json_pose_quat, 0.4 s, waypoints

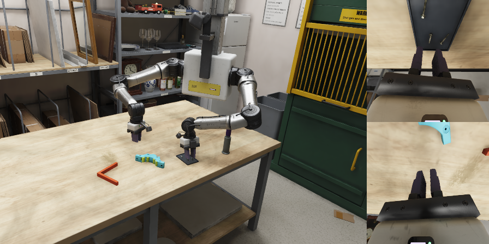R 532 -237 100, -1 1 -100, 98 -18 -1, 13. L 477 63 44, 14 16 -98, -72 69 1, 23. Base. Camera 1819 459 834, -87 -29 -39, -34 94 7
{"right": {"position": [0.532, -0.237, 0.100], "rotation": [0.006, -0.767, -0.641, -0.001], "gripper": 0.013}, "left": {"position": [0.477, 0.063, 0.044], "rotation": [0.098, -0.390, 0.914, 0.048], "gripper": 0.023}, "base": [0.000, 0.000, 0.000]}

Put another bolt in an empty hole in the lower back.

{"right": {"position": [0.532, -0.238, 0.100]}, "left": {"position": [0.477, 0.064, 0.019], "rotation": [0.097, -0.407, 0.907, 0.050], "gripper": 0.011}}
